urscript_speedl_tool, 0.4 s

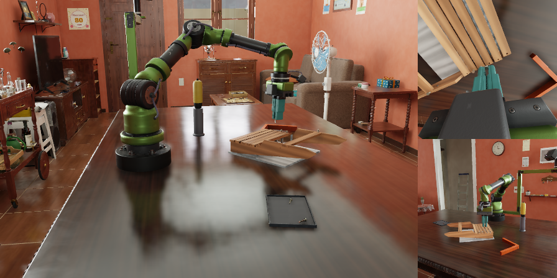R 241 278 1305, -4 100 -4, -51 1 86, 6. Camera 382, 0 27 96, 100 2 0

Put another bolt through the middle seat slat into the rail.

speedl(in_tool([0.000, 0.003, 0.018, -0.01, 0.01, -0.02]), a=5)
rq_move(254)
